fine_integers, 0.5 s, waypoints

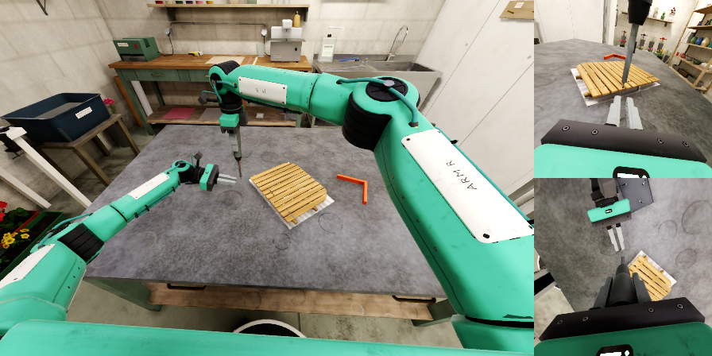R 660 139 255, 1 0 -100, 100 -7 1, 34. L 658 175 75, 0 -98 -21, -100 0 -2, 10. Base. Camera 139 7 599, 72 4 -69, 5 -100 0
65997,13893,25538,22950,21340,58,3444,65805,17483,7452,13509,-13740,11128,995,0,0,0

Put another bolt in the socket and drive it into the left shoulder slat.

70711,6367,22615,22968,21334,41,2451,69608,22349,6227,12375,-21489,10832,997,-1,0,0
